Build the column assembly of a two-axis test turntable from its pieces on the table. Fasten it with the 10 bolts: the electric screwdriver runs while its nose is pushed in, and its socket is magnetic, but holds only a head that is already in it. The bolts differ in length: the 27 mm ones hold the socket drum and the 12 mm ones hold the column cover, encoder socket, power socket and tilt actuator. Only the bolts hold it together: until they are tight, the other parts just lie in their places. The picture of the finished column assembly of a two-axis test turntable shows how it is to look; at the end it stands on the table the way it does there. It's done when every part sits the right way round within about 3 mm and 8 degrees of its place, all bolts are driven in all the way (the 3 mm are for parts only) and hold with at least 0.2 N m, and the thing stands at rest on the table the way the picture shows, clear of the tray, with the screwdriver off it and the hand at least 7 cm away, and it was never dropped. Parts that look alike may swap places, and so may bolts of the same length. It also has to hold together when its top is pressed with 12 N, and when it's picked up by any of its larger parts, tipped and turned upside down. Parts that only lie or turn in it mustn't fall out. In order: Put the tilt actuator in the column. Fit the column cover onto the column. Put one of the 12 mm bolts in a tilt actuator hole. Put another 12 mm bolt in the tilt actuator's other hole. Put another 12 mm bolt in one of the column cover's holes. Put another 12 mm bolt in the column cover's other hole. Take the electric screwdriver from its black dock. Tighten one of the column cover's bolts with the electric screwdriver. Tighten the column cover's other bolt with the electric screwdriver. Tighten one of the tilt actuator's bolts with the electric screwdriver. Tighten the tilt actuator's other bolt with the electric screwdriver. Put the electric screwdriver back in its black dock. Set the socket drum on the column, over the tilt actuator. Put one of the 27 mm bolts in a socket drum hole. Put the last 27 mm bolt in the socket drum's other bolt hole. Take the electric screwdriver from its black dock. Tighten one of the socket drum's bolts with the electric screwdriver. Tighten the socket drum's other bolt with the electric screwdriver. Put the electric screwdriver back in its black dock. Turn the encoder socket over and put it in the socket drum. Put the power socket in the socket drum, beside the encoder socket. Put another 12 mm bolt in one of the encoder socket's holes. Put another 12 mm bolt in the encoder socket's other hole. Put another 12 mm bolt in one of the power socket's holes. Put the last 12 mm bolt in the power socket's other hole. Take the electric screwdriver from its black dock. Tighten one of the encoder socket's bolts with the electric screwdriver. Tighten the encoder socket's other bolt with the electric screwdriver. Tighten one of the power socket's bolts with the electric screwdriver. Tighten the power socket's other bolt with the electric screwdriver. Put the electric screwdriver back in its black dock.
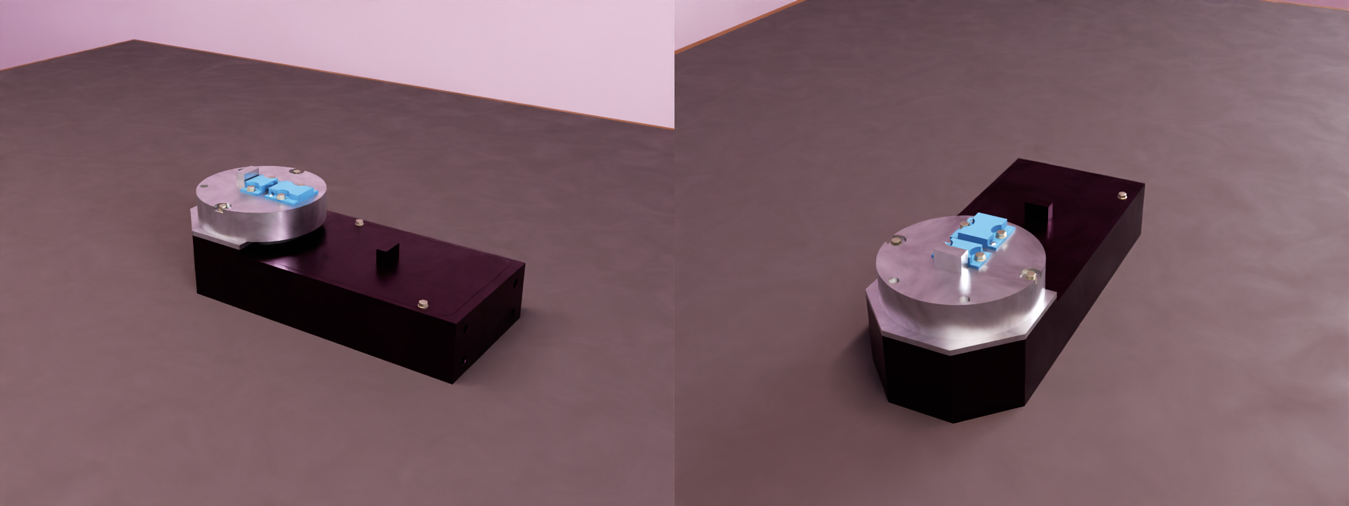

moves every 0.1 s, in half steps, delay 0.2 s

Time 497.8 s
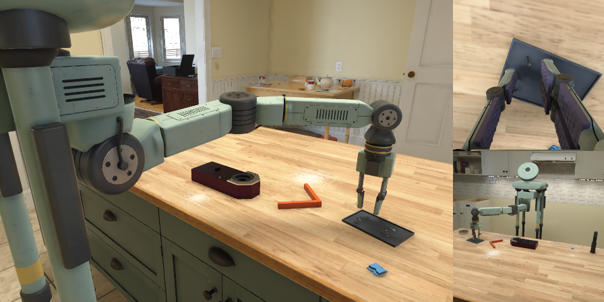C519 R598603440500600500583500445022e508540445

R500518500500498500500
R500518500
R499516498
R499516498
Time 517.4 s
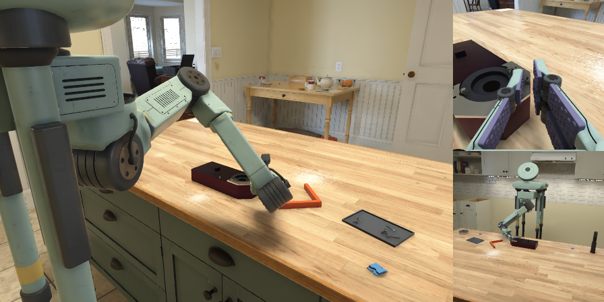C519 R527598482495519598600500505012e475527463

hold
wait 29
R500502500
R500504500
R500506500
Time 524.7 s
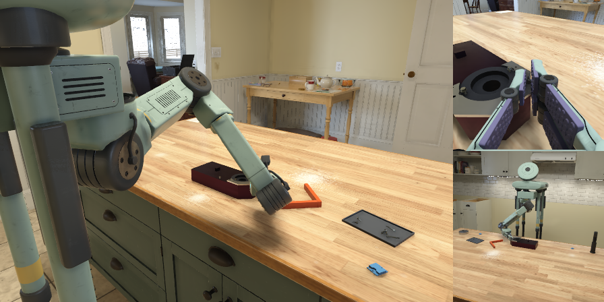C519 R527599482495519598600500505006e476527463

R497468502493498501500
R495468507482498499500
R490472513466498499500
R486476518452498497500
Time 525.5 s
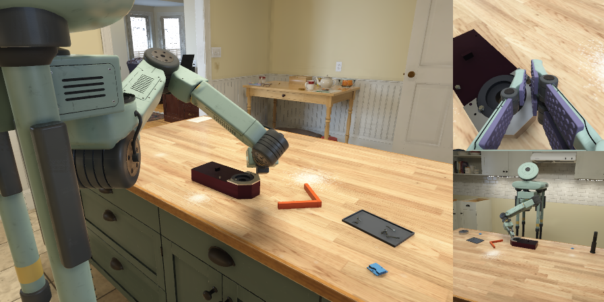C519 R523589486493560580600501508006e449515464

R483484534437498494500
R480484533435496492500
R476488534437494491500
R470490539437490491500
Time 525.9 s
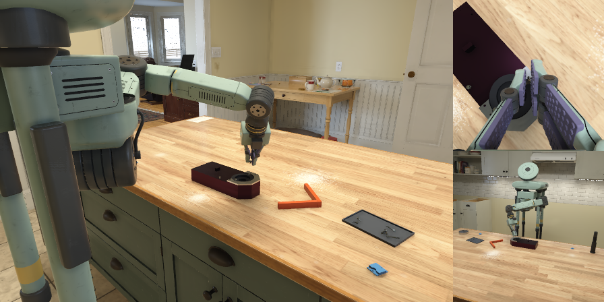C519 R520586492495587549600501509006e435518465

R459494548445482492500e484530505
R443494560458472492500
R432496569475464494500
R426504571489460496500
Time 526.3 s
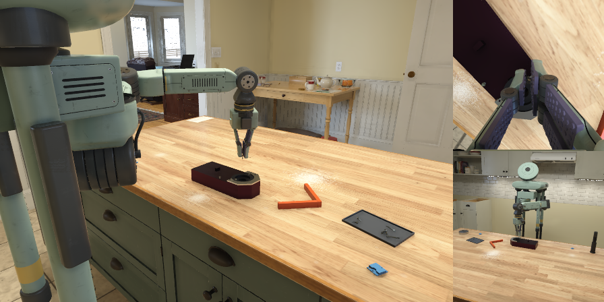C519 R510584503499600505597500523006e427526466

R425514569497464500500
R431522564501474502500
R441530554501484502500
R455540540501490502500
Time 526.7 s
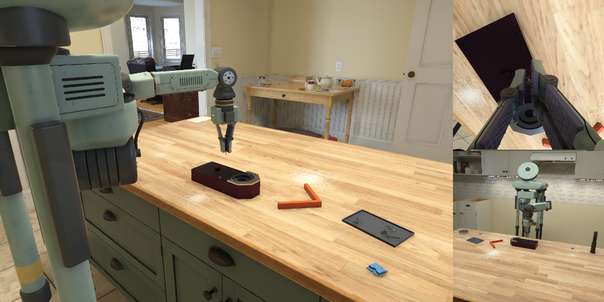C519 R497585516500600499590500544006e423528465

R470540526
R487532513503498500500
R497520502
R500512500
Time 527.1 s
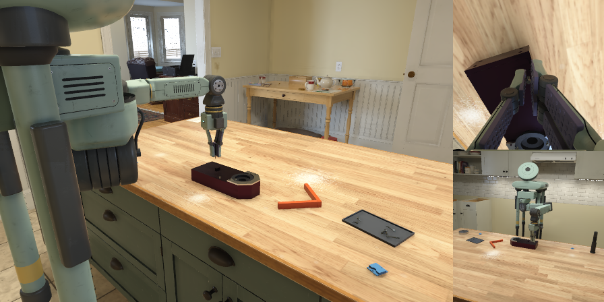C519 R489593524500600500587500550006e420532465

R500506500
hold
hold
hold
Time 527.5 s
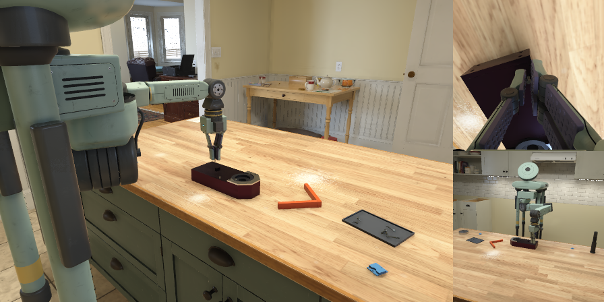C519 R488595524500600501587500550006e419533465

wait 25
R502504499
R504508499
R503508500
R500506500
R499506498
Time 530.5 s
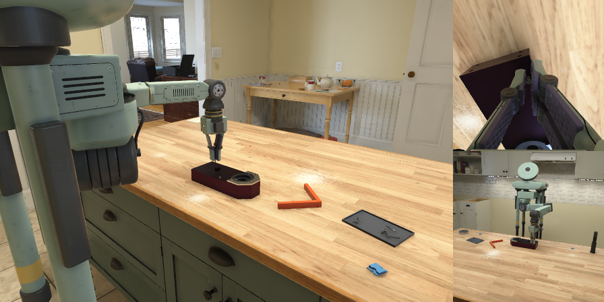C519 R489596524500600501587500550006e420534465

R500506500
R500506500
R500504500
hold
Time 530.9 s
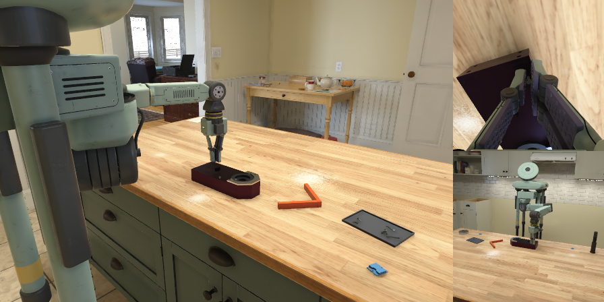C519 R489597524500600501587500550006e420534465

hold
hold
hold
hold
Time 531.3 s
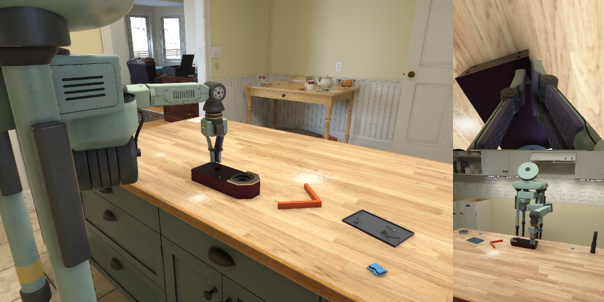C519 R489598524500600501587500550006e420534465

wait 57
R500502500
R500504500500500500515
R500504500500500500509
hold
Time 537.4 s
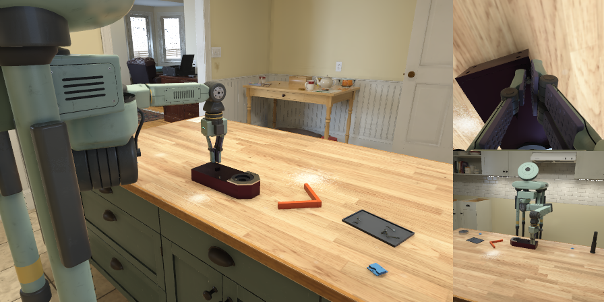C519 R489598524500600501587500550006e420535465

hold
hold
R500494500
R500488500
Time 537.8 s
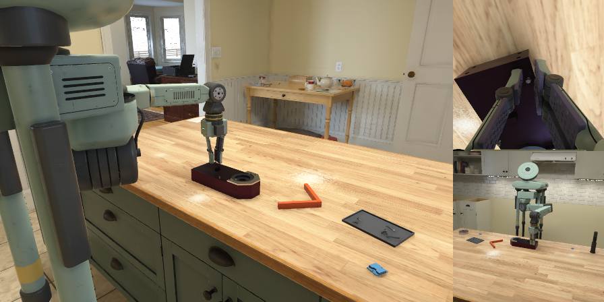C519 R489599524500600501587500550015e420535465

R498484501
R498484501
R500482500
R503482500
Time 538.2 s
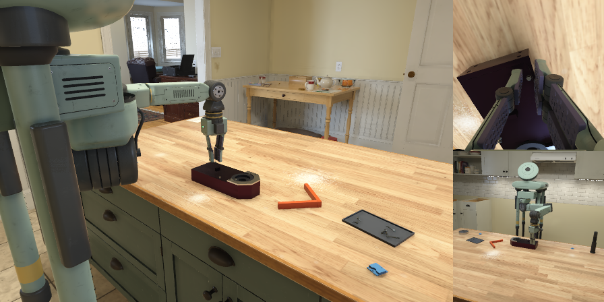C519 R489596524500600501586500550015e420533465

R503484500
R500484500
R500480500
R500472500
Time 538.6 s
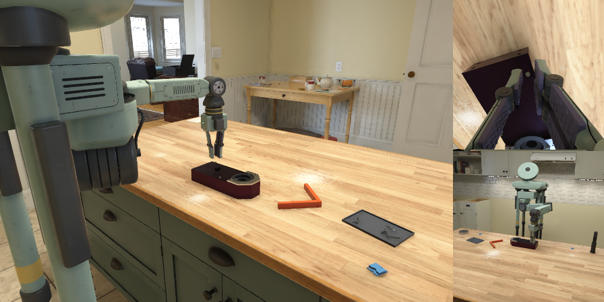C519 R489593524500600501586500550015e420532465

R500456500
R500440500
R497422500
R492410499498502501540
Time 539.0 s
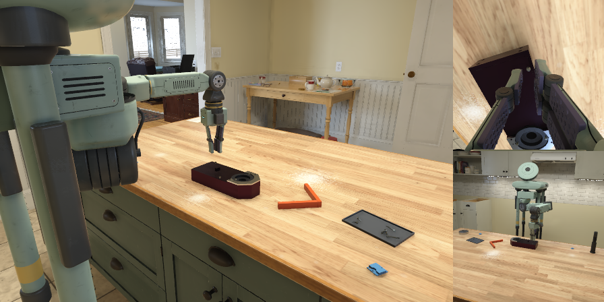C519 R489587524500600501586500550015e420529465

R478406497497508500540
R462410497500516500540
R437430501500526500534
R420456502500534500500
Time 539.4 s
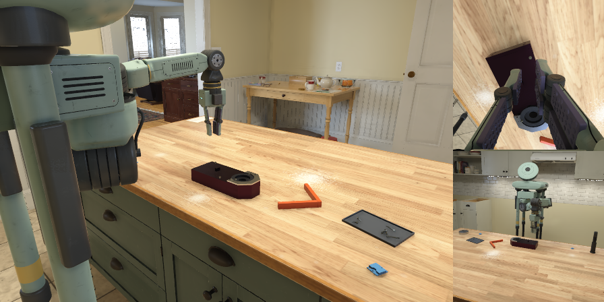C519 R486567524500600500588500547027e420518462

R411480504498536501500
R410492502498538501500
R409498501498540501500
R409500501500540500500
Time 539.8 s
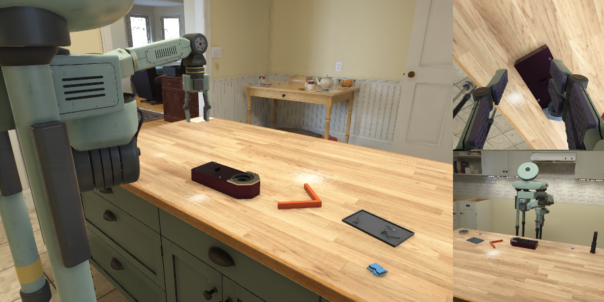C519 R469558524500600500597500524056e409517457

R413498503500536500500
R417500504500534500500
R430500505500530500500
R441502503498526501500
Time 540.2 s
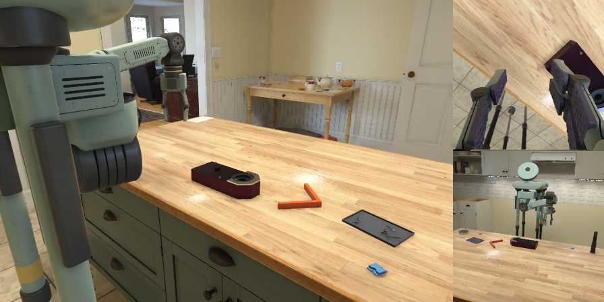C519 R450558524500600500600500496056e399518452

R458502502498518501500
R473502501500510500500
R486502501501506502500
R493502501
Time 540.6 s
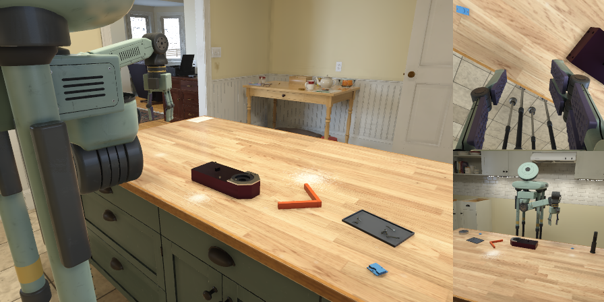C519 R440558525500600500598500480056e395519449

R497500500500502500500
hold
hold
hold
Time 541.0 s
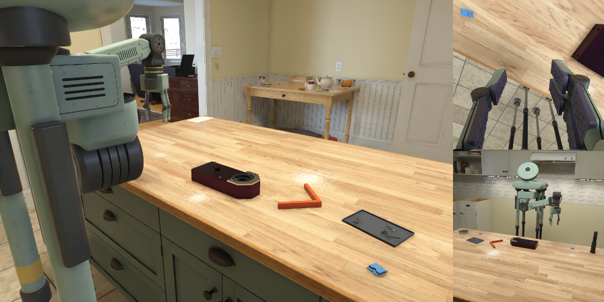C519 R438558525500600500597500477056e394519449

hold
hold
hold
hold
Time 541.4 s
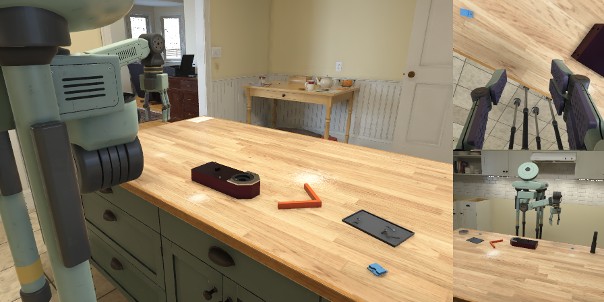C519 R438558525500600500597500477056e394519449

B500501500
B500504500
B500509500
B500514500
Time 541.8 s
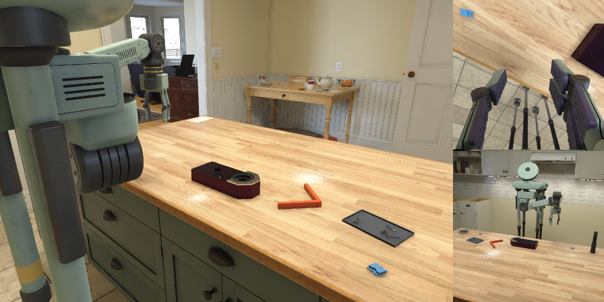C519 R438558525500600500597500477056e394519449

R498502501 B500519500
B500523500
B500527499
B500530499
